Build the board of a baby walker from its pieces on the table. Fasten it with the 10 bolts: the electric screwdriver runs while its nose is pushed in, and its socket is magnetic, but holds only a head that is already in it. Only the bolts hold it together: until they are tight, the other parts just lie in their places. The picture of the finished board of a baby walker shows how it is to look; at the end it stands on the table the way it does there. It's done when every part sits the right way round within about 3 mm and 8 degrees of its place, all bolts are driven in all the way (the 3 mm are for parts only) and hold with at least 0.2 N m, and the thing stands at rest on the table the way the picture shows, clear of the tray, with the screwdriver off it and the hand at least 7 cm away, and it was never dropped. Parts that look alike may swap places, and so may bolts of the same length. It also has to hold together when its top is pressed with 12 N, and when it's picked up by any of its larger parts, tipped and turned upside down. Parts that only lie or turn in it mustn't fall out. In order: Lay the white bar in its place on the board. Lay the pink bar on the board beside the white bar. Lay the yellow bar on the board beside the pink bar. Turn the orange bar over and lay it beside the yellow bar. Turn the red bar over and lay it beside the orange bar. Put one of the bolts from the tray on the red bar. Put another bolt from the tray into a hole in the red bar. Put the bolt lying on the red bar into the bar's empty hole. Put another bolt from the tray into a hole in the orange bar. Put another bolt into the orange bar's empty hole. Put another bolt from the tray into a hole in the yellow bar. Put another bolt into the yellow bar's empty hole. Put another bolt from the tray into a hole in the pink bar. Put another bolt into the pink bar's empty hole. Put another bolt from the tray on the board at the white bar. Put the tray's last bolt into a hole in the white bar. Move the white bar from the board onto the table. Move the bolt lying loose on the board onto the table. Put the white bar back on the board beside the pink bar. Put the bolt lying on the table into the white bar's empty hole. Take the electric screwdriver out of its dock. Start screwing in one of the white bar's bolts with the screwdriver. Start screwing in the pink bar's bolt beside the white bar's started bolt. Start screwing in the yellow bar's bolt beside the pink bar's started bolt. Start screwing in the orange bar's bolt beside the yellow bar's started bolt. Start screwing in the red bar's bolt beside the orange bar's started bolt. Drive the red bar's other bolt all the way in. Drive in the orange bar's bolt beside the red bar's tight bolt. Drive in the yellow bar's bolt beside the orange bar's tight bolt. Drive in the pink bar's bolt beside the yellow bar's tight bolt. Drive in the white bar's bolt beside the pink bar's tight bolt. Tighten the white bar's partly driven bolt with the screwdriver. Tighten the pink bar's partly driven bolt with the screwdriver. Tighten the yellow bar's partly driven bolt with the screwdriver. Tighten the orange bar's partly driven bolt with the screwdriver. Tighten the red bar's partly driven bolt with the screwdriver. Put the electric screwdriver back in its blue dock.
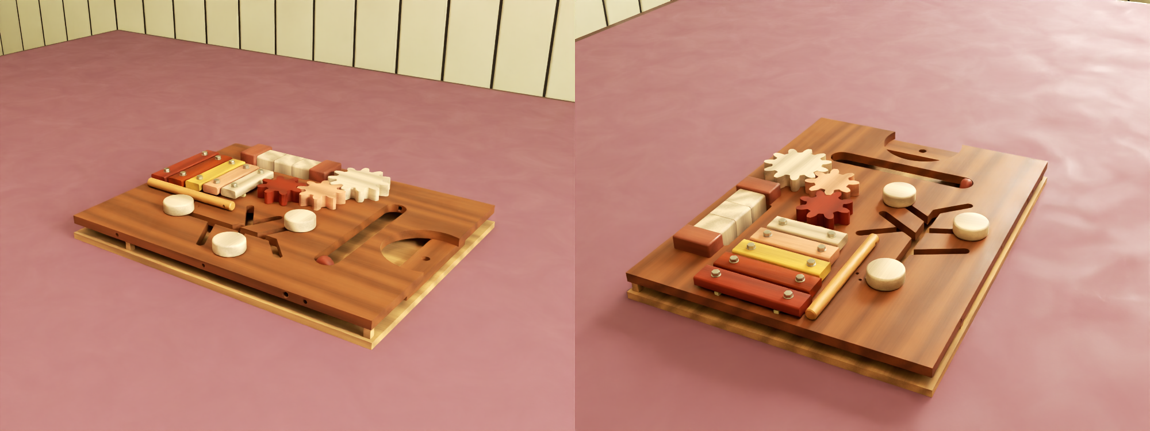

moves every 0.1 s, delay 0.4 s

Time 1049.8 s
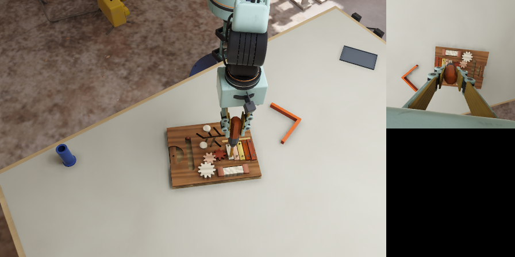C556 R531722402500600499400500490033e538543474

hold
hold
hold
hold
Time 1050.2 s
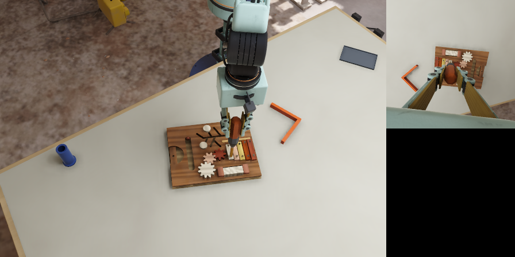C556 R531722402500600499400500490033e538543474

hold
hold
hold
hold
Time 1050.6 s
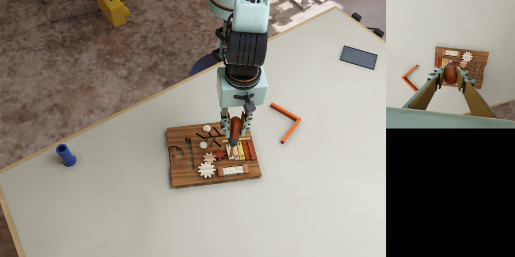C556 R531722402500600499400500490033e538543474

hold
hold
hold
hold
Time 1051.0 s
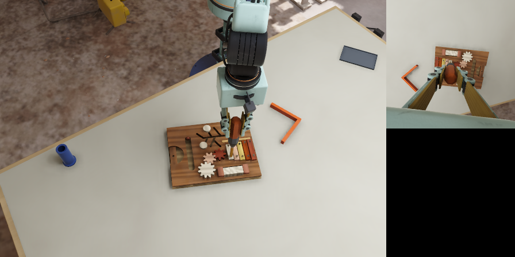C556 R531722402500600499400500490033e538543474

hold
hold
hold
hold
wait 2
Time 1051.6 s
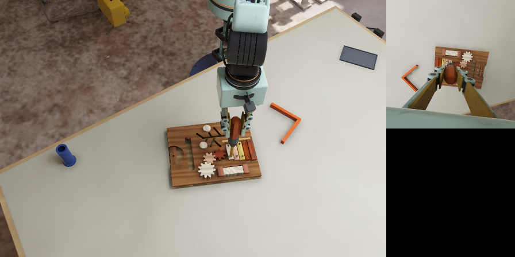C556 R531722402500600499400500490033e538543474

hold
hold
hold
hold
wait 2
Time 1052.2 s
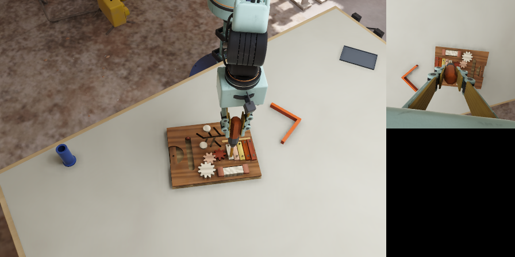C556 R531722402500600499400500490033e538543474

hold
hold
hold
hold
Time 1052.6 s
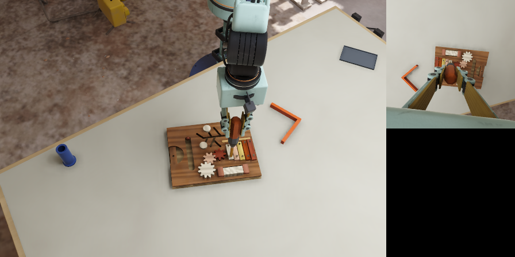C556 R531722402500600499400500490033e538543474

hold
hold
hold
hold
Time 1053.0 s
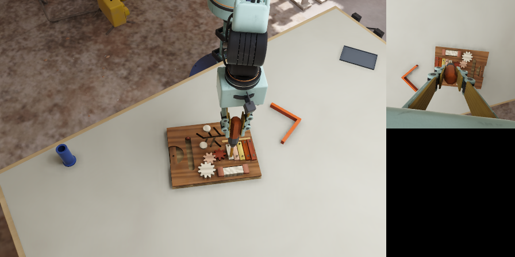C556 R531722402500600499400500490033e538543474

hold
hold
hold
hold
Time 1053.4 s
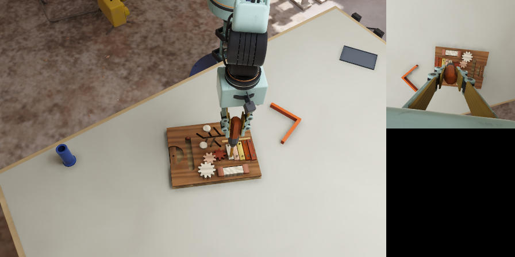C556 R531722402500600499400500490033e538543474

hold
hold
hold
hold
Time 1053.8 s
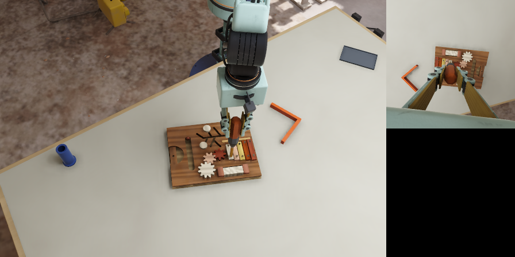C556 R531722402500600499400500490033e538543474

hold
hold
hold
hold
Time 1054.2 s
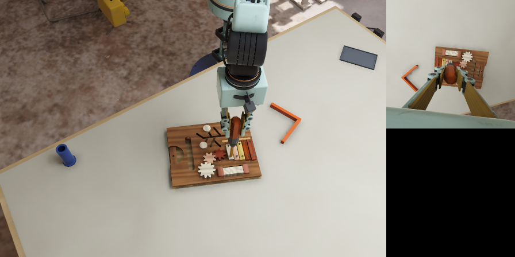C556 R531722402500600499400500490033e538543474

hold
hold
hold
hold
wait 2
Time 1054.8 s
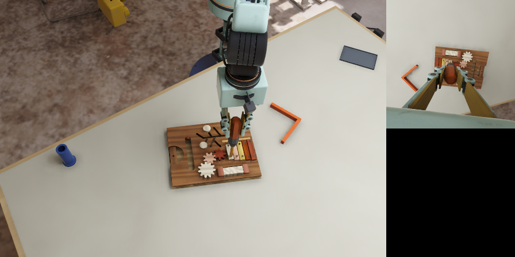C556 R531722402500600499400500490033e538543474

hold
hold
hold
hold
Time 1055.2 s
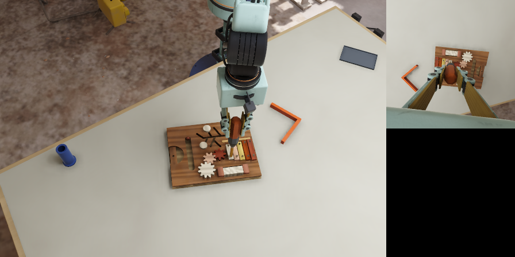C556 R531722402500600499400500490033e538543474

hold
hold
hold
hold
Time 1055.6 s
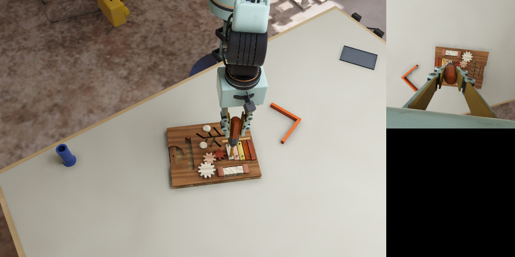C556 R531722402500600499400500490033e538543474

hold
hold
hold
hold
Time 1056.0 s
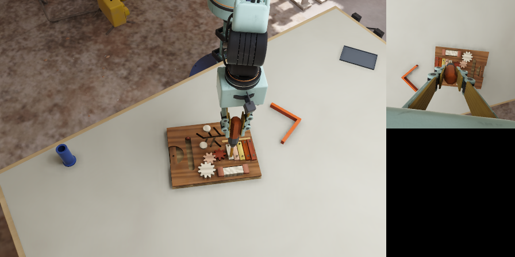C556 R531722402500600499400500490033e538543474

hold
hold
hold
hold
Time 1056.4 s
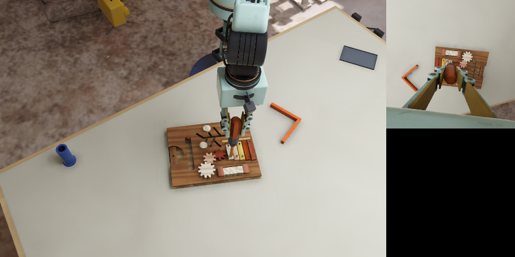C556 R531722402500600499400500490033e538543474

hold
hold
hold
hold
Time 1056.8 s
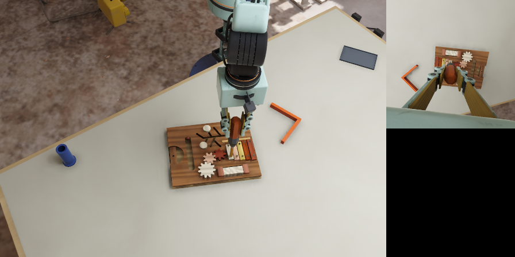C556 R531722402500600499400500490033e538543474

hold
hold
hold
hold
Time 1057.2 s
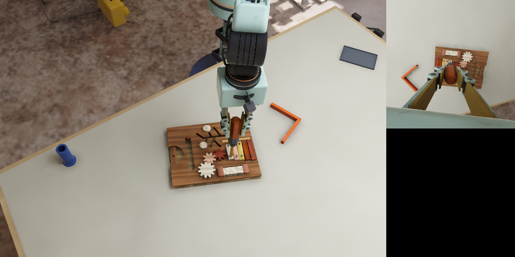C556 R531722402500600499400500490033e538543474

hold
hold
hold
hold
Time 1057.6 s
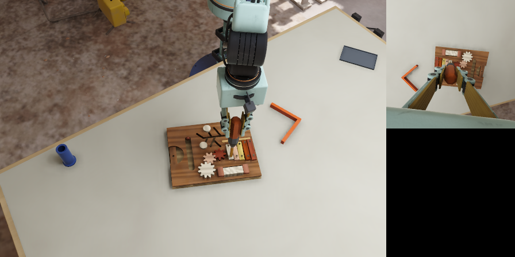C556 R531722402500600499400500490033e538543474

hold
hold
hold
hold
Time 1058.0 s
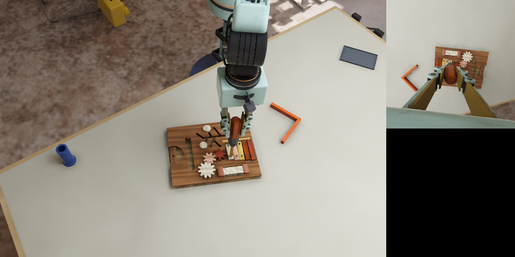C556 R531722402500600499400500490033e538543474

hold
hold
hold
hold
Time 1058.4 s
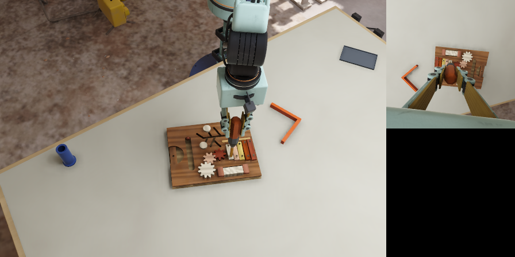C556 R531722402500600499400500490033e538543474

hold
hold
hold
hold
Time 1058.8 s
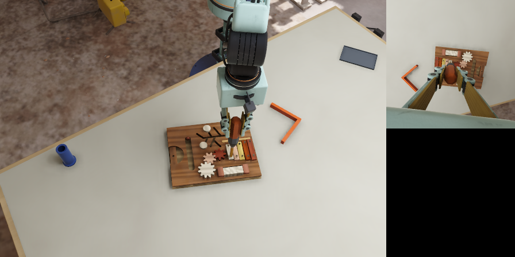C556 R531722402500600499400500490033e538543474

hold
hold
hold
hold
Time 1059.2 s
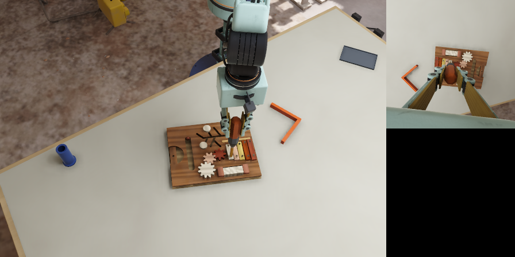C556 R531722402500600499400500490033e538543474

hold
hold
hold
hold
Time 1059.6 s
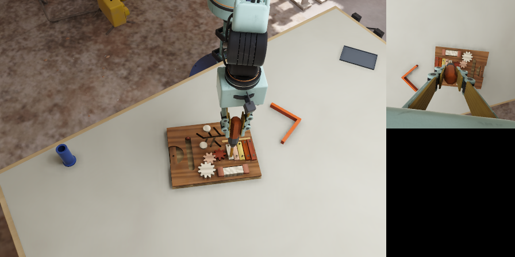C556 R531722402500600499400500490033e538543474

hold
hold
hold
hold
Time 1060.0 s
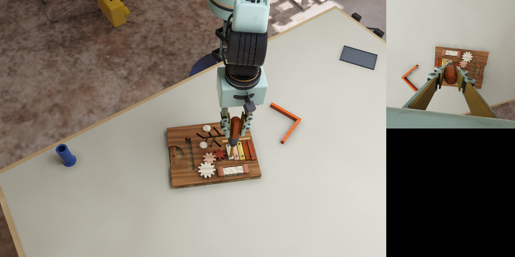C556 R531722402500600499400500490033e538543474

hold
hold
hold
hold
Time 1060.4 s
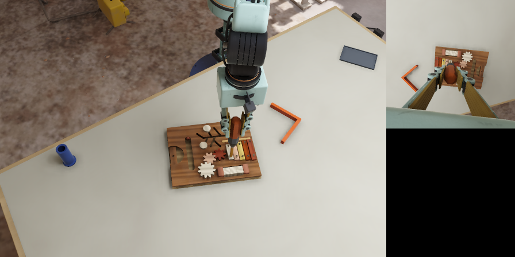C556 R531722402500600499400500490033e538543474

hold
hold
hold
hold
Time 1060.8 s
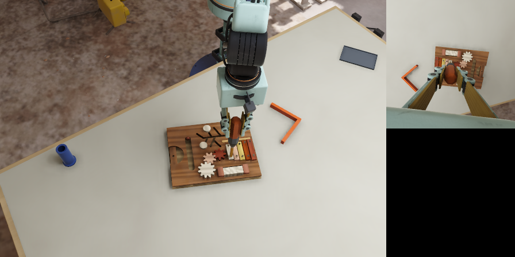C556 R531722402500600499400500490033e538543474

hold
hold
hold
hold
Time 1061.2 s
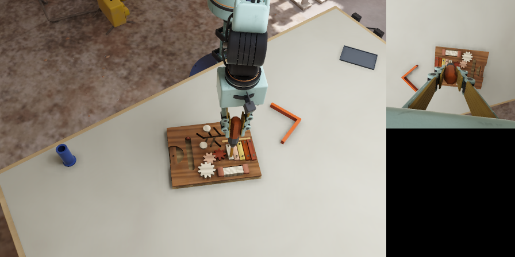C556 R531722402500600499400500490033e538543474

hold
hold
hold
hold
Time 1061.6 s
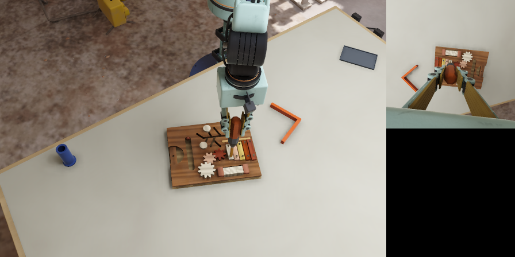C556 R531722402500600499400500490033e538543474

hold
hold
hold
hold
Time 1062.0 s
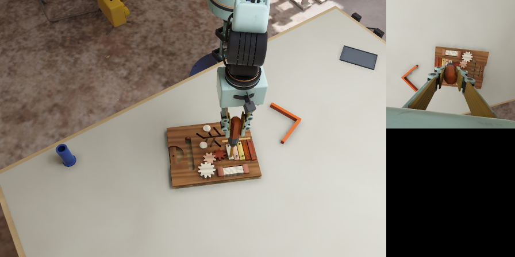C556 R531722402500600499400500490033e538543474

hold
hold
hold
hold
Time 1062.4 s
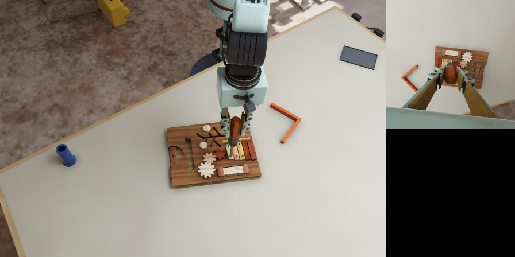C556 R531722402500600499400500490033e538543474

hold
hold
hold
hold
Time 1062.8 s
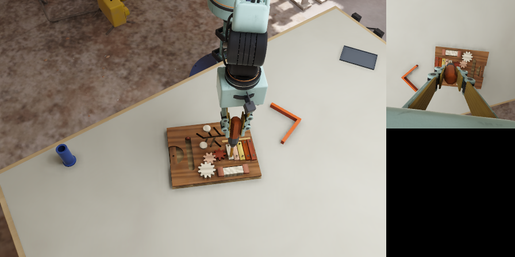C556 R531722402500600499400500490033e538543474

hold
hold
hold
hold
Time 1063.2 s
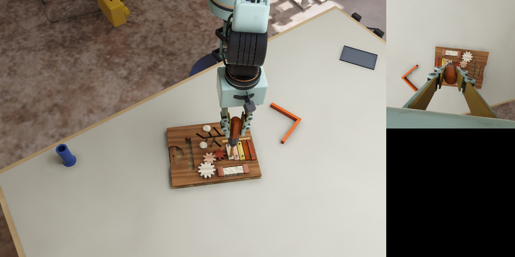C556 R531722402500600499400500490033e538543474

hold
hold
hold
hold
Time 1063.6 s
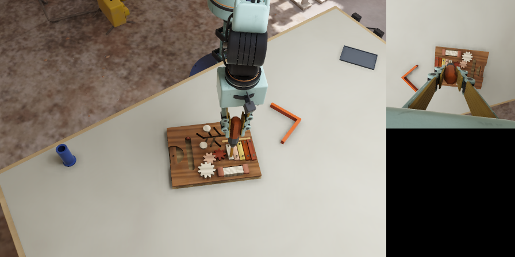C556 R531722402500600499400500490033e538543474

hold
hold
hold
hold
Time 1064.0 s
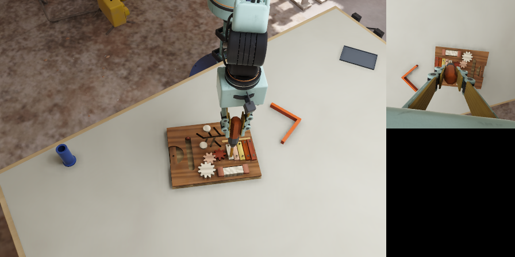C556 R531722402500600499400500490033e538543474

hold
hold
hold
hold
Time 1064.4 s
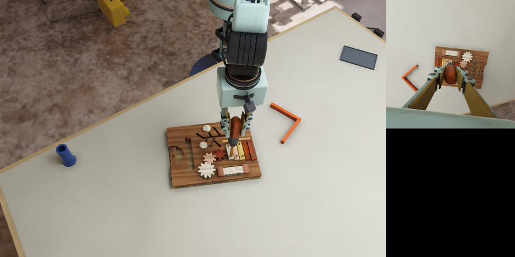C556 R531722402500600499400500490033e538543474

hold
hold
hold
hold
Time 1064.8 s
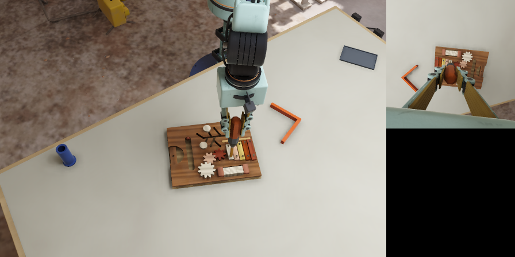C556 R531722402500600499400500490033e538543474

hold
hold
hold
hold
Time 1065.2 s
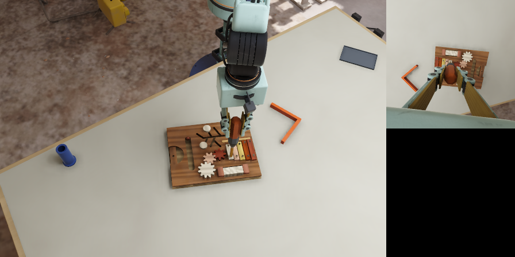C556 R531722402500600499400500490033e538543474

hold
hold
hold
hold
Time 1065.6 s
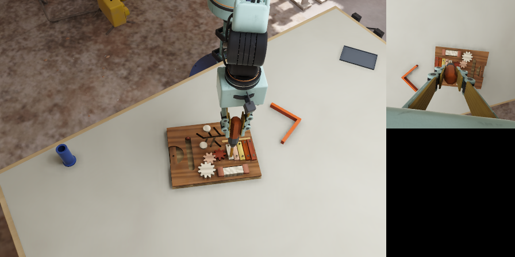C556 R531722402500600499400500490033e538543474

hold
hold
hold
hold
